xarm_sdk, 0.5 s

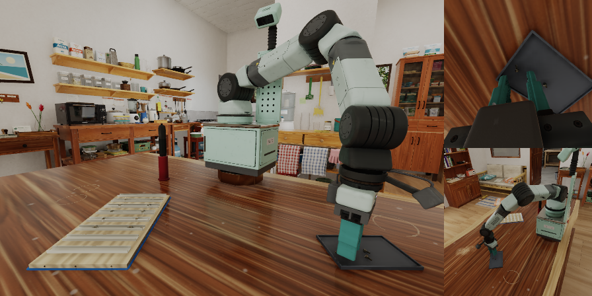R 321 413 29, -1 -4 -100, -99 16 0, 28. Camera 739 405 270, -82 -55 -16, -56 83 1
arm.set_servo_cartesian([320.7, 412.8, 29.1, 179.9, -2.3, -98.9])
arm.set_gripper_position(257)

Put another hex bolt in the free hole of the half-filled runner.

arm.set_servo_cartesian([319.6, 412.8, 23.3, 179.9, -2.3, -98.9])
arm.set_gripper_position(103)
